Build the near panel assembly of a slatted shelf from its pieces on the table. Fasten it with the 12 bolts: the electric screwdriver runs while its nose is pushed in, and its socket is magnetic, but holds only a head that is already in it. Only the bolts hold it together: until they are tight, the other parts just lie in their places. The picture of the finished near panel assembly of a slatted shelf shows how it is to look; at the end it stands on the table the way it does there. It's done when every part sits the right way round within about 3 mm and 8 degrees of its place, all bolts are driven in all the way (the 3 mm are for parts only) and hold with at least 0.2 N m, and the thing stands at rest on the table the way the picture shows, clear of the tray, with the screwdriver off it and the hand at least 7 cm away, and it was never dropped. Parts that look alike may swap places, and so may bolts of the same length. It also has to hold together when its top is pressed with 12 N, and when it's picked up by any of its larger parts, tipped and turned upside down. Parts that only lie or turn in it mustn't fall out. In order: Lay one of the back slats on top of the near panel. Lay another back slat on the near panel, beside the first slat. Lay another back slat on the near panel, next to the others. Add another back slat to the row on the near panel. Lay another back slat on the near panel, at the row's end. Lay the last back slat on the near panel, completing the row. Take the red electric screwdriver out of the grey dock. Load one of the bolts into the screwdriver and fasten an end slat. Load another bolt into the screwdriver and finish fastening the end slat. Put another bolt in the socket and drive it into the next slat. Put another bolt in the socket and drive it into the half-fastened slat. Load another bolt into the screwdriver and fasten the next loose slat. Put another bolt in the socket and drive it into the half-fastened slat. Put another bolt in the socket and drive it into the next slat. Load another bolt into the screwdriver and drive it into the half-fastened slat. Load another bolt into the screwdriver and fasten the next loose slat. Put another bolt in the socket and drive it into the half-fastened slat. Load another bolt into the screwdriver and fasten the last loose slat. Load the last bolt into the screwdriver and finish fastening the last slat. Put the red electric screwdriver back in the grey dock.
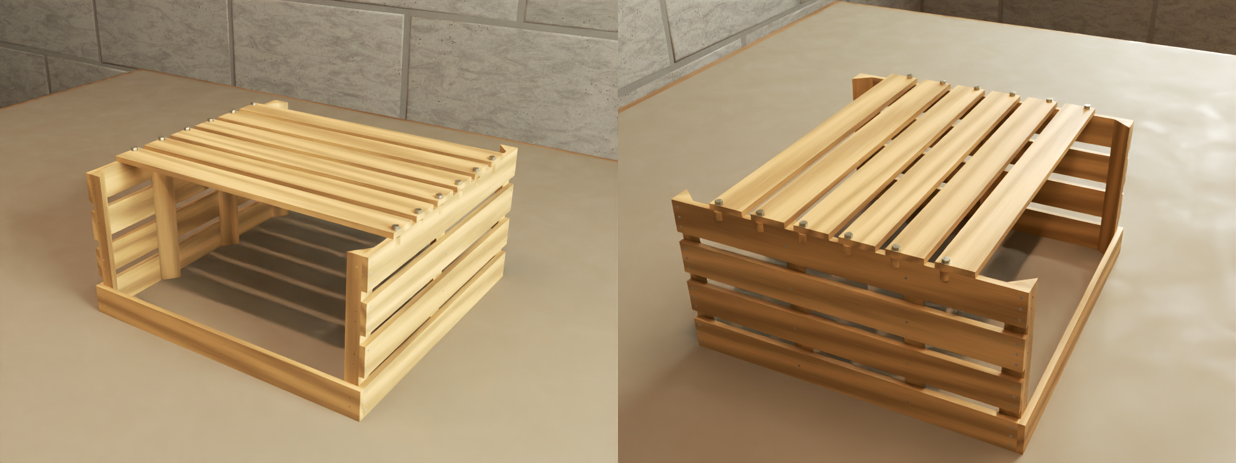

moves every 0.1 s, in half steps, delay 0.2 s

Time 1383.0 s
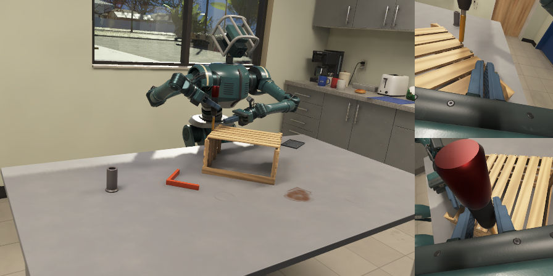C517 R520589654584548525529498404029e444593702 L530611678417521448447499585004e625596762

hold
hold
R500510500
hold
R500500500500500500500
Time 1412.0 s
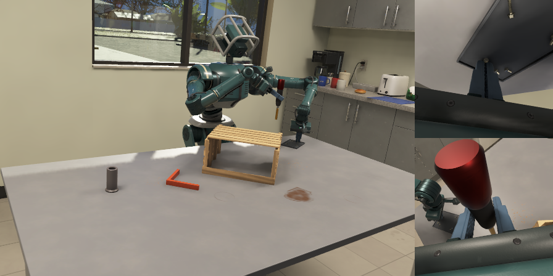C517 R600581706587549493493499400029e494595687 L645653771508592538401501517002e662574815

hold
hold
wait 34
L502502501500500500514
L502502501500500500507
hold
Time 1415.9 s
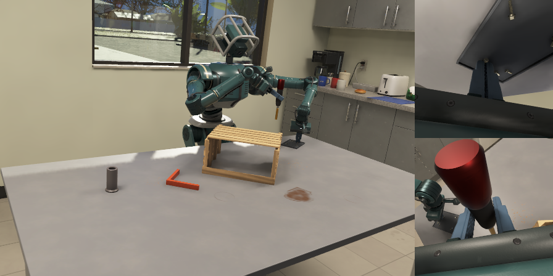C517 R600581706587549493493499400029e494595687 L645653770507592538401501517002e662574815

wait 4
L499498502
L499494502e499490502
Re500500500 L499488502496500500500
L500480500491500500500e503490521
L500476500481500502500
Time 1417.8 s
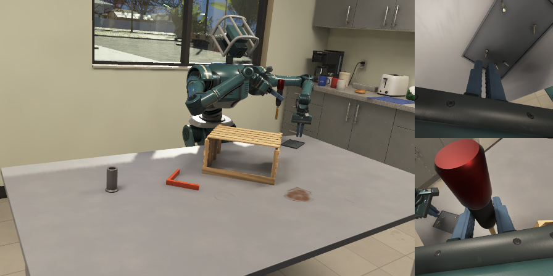C517 R600581706587549493493499400029e494595687 L645645770501600500401501517007e661573841

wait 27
L500502500
L500508500500498500500
L500518500
L498528499502496501500
L498530499500496500500
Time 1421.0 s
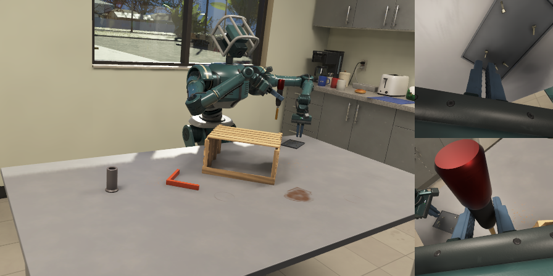C517 R600581706587549493493499400029e494595687 L645646770501600500401501516007e661574841

L497526501500496500500
L499520502
L500514500
L500508500
L499504502
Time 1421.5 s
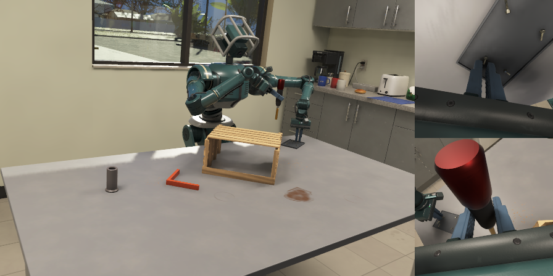C517 R600581706587549493493499400029e494595687 L645653770501600500401501513007e662575839

L499504502
L498504499
hold
hold
L500502500500500500493
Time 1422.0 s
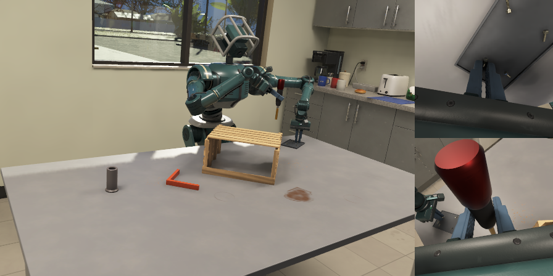C517 R600581706587549493493499400029e494595687 L645654770501600500401501513007e662576839

hold
hold
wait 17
L502500501
L503498499
L502490496
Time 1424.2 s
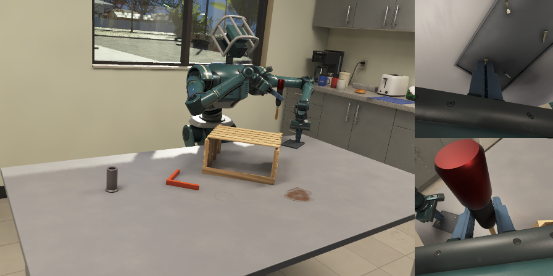C517 R600581706587549493493499400029e494595687 L644654770501600500401500513002e662576839

L497478492
L491466478502498501500
L483458462501498503500e505478460
Re500498500 L477454443496498507500
L473456430490498511500e501482453
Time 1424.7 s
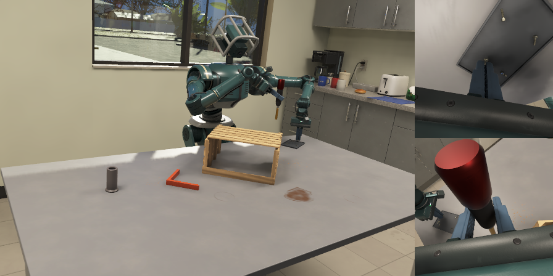C517 R600581706587549493493499400029e494595687 L643647766500600501401500512002e662573835

L467460418479500514500
L464458408466502519500
L463466405455502522500
L464470403449504526500
L463474409444508526500
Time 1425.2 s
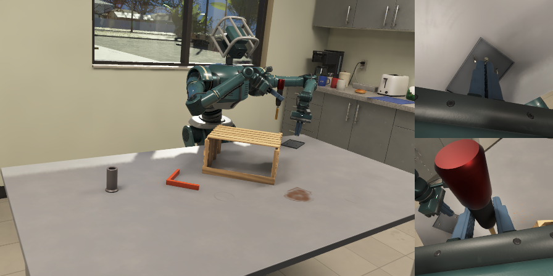C517 R600581706587549493493499400029e495596687 L634637743485596478402488514002e662572826

L463476418442510522500
L462476429440512521500e500528513
L458474438440516521500
L451470446441522519500
L445470454443526516500
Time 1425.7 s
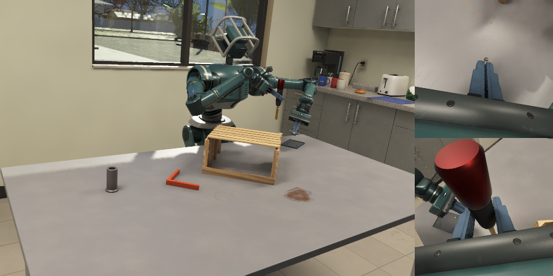C517 R600581706587549494493499400029e494595687 L624630722462568437408480534002e663579828

L436466458445528515500
L429464464448532514500
L432466470456532511500
L439472478465530507500
L446474482476522503500
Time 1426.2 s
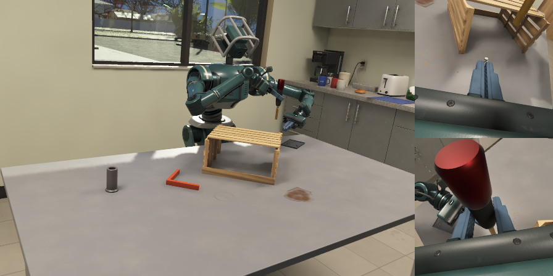C517 R600581706587549493493499400029e494596687 L607621711436528428424491564002e659599823

L457478483486514502500
L471482485493508501500
L485486490
L494490495
hold
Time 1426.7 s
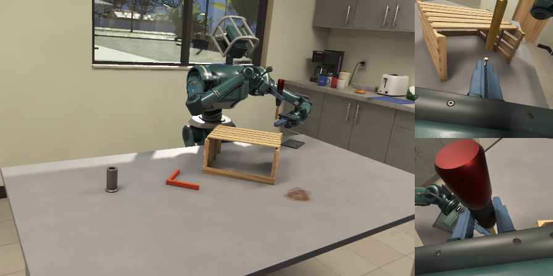C517 R600581706587549493493499400029e494596687 L597616707427518434432499574002e657605816

L499498502
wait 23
L500498500
L498498499
L496496498
L496492498
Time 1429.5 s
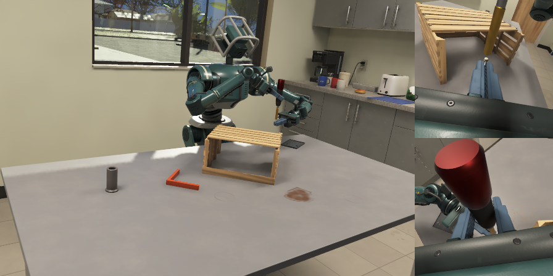C517 R600581706587549493493499400029e494596687 L597615707427518434432499574002e657605815

L497490496
L499492497
L500496500
L504496502
L504496502
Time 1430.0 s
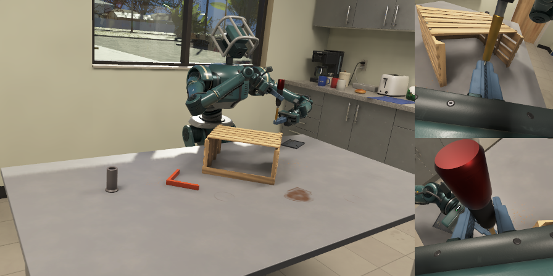C517 R600581706587549493493499400029e494596687 L596613706427518434432499574002e657604815

hold
L502496501
L500498500
hold
R500500500500496500500 L498500499499504502500
R500500500500492500500 L499498502499510502500
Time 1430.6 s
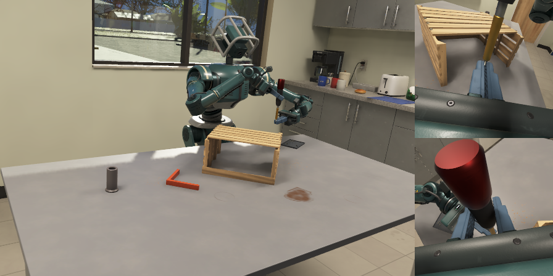C517 R600581706587549493493499400029e494596687 L597613707427519434432499574002e657604815

R499498502500484500500 L499498502500518500500
R501498503500476500500 L497498501498524499500
R500498504500470500500 L498500499500528500500
R499498506498468499500 L499500502500532500500
R498498508498466499500 L499500502500534500500
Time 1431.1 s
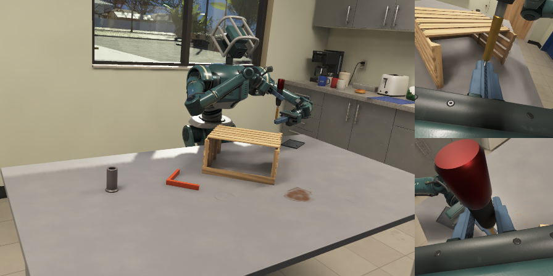C517 R600581706587550506507499400029e493596687 L597613707418518445444499583002e655606809

R498498508500466500500 L499500502500534500500
R499498506500466500500 L500500500500534500500
R497498505501464498500 L498500499500534500500
R497498505501466498500 L498500499501532498500e474482440
R497498505501472498500 L500500500500530500500
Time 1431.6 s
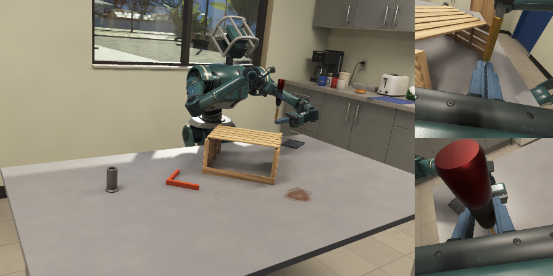C517 R600581708580550532538499407029e496597687 L597613707405518473473499596001e650605795

R499500506501478498500 L500500500500522500500
R498502504501484498500 L498504499500514500500
R499500502501496498500 L498500499500504500500
R502498501500506500500 L498500499500494500500
R502498501502516501500 L499500502500484500500
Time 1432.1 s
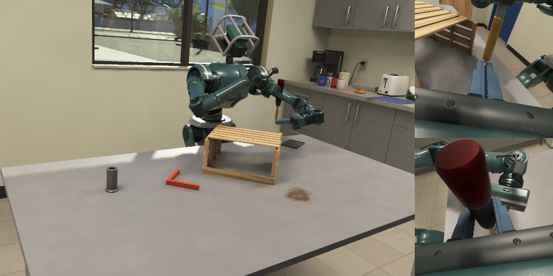C517 R600581709572549548557498418029e499597688 L597613706402518494493499600001e645603785

R504496497503524499500 L500500500500476500500
R504498497501530498500 L498500499501470498500
R504498497500532500500 L498498499501466498500
R504496497501534498500 L500498500500466500500
R503498495501534498500 L501498498500466500500
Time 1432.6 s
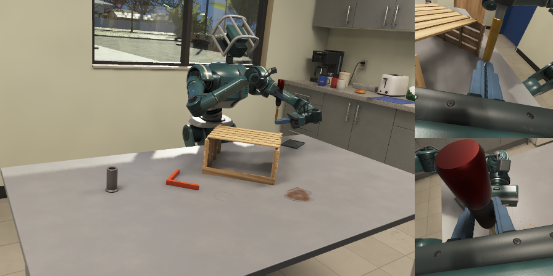C517 R600582708580550533539499408029e494596687 L597613706405519475474499597001e651605797

R503498495501534498500 L499500497500466500500
R502496496501534498500 L500500500500466500500e518494549
R501498498501532498500 L499500502499468502500
R500498496501528498500 L500500500500472500500
R499498497501522498500 L499502497500480500500
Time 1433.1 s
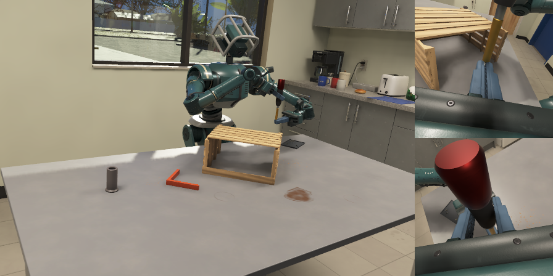C517 R600581707587549507509498400029e492594687 L597612707418518446445499583001e655605811

R499498497501516498500 L501500498500486500500
L500500500500492500500
hold
R500500500500502500500
hold
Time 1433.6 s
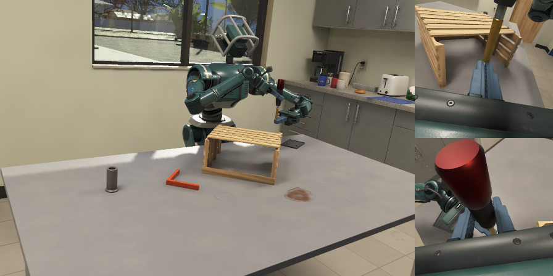C517 R600581706587549495494499400029e493594687 L597612707427518435433499575001e657604815

hold
hold
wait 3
L500500500500500500514
L500500500500500500506
L501502498
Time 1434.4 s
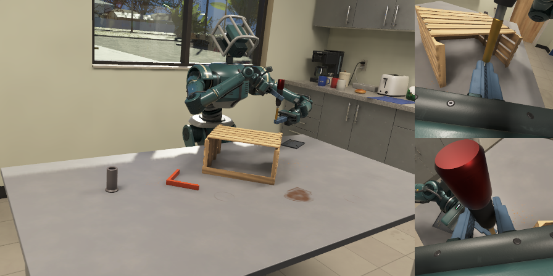C517 R600581706587549494494498400029e493594687 L597613707426518435433499575005e657604815

hold
hold
L501500503
L501502503
L499504502
L500508500
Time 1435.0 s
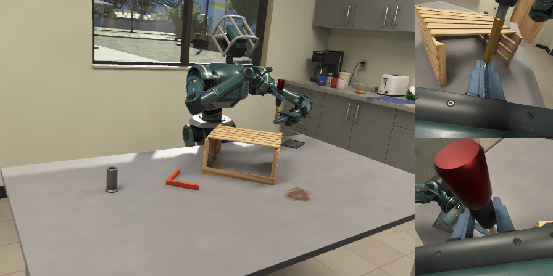C517 R600581706587549494494499400029e493594687 L597613707426518435433499575005e657604815

L498514499
L497518501
L497516501
L500510500
hold
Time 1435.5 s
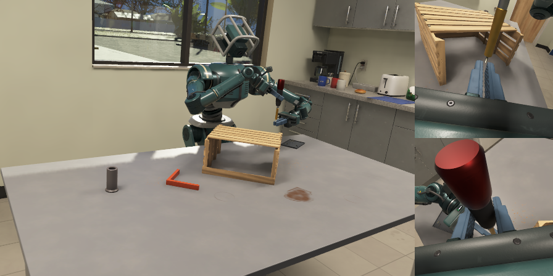C517 R600581706587549494494499400029e493594687 L596616707426518435433499575005e656606815

hold
L498500499
hold
L500500500
hold
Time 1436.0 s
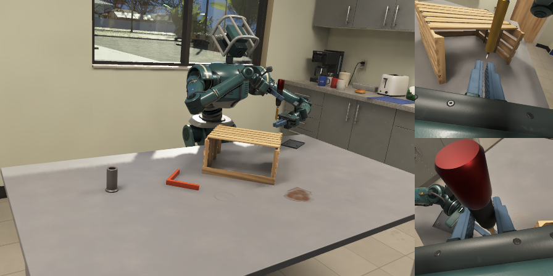C517 R600581706587549494494499400029e493594687 L596617706426518435433499575005e656607815

hold
hold
hold
hold
hold
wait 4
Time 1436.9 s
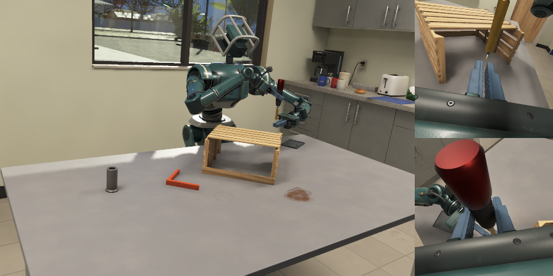C517 R600581706587549494494499400029e493594687 L596617706426518435433499575005e656607815

hold
hold
hold
hold
hold
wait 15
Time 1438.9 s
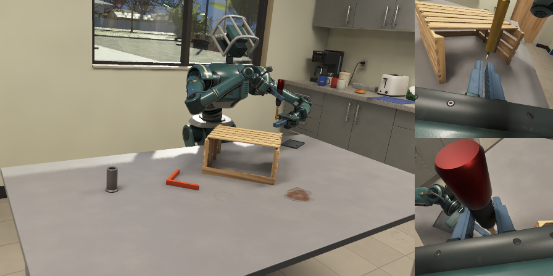C517 R600581706587549494494499400029e493594687 L596617706426518435433499575005e656607815

hold
R500496500
R500494500
R498486495500502500500
R497478485500504500500
R493468465500510500500
R490462441500516500500
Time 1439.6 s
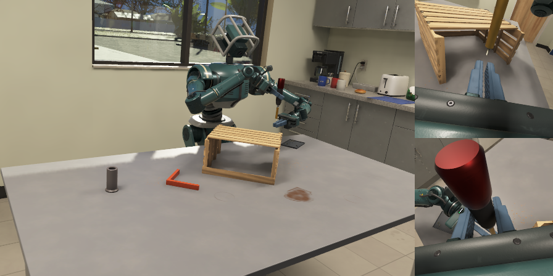C517 R600579705587549493492499400029e494592686 L596617706426518435433499575005e656607815

R486460421500520500500
R485462411498524499500
R484468409498524499500
R482476408500522500500
R481484410499520502500
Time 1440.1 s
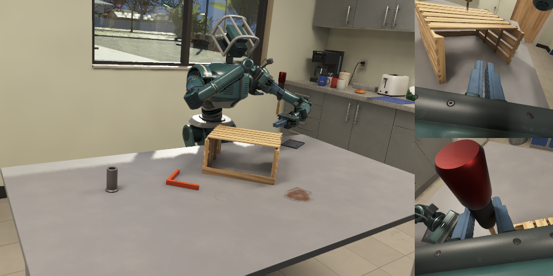C517 R597569684584549476474498403029e491587685 L596617706426518435433499575005e656607815

R483488410497518501500
R483492410498518499500
R483500410500520500500
R483506410500520500500
R485510411500520500500
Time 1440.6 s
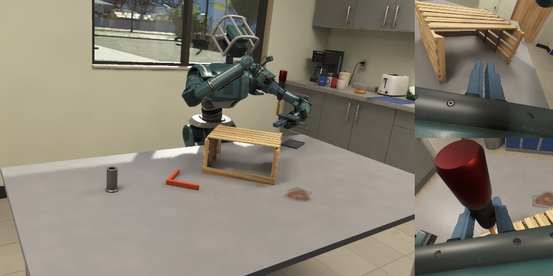C517 R592567660578550462457498410029e489584685 L596617706426518435433499575005e656607815

R480516407500522500500
R477520408497522501500
R477526412497522501500
R482530421500522500500
R488530440500518500500
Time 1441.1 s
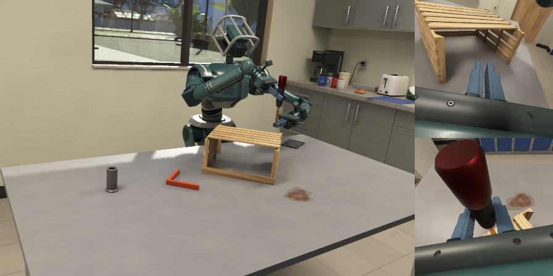C517 R587572635569550447441497420029e489585685 L596617706426518435433499575005e656606815

R492526458499514502500
R496516478
R499506493498504499500
R500500500
hold
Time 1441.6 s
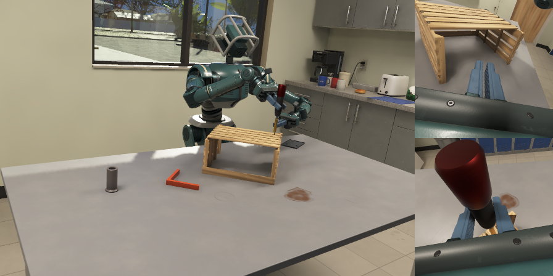C517 R585578625562550440432496427029e491586685 L596617706426518435433499575005e656606815

hold
hold
hold
hold
hold
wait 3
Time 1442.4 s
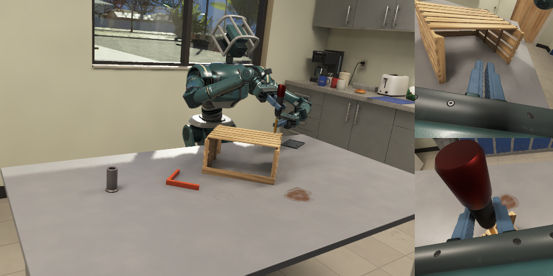C517 R585578625562550440432496427029e491586685 L596617706426518435433499575005e656607815

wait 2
R503500504 L501500498
R510504507 L501498494
R520514514 L498492481500498500500
R529522522 L495486466
R530526520 L492474449501496498500
R526522515 L491464435501494498500
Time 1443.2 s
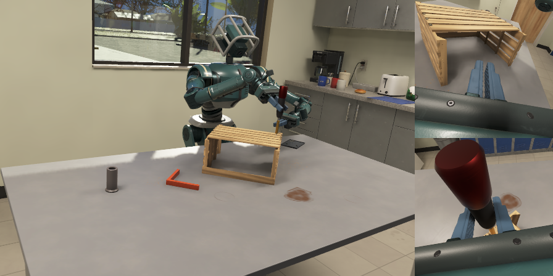C517 R589581628562550440432496427029e493588685 L596616702427518434433499574005e655606811

R518518509 L485460418501494498500
R509514505 L481464410501496498500
R502510501 L481472410501494498500
L485482416501494498500
R499502502 L487496424501494498500
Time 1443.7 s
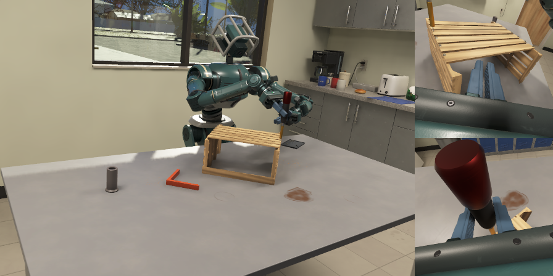C517 R593586630562550440432497427029e495590686 L592607681430520431430499571005e650600791

R500504500 L485510432
L488520449500496500500
R501504498502500501500 L493526470500496500500
L498522486
L501514494
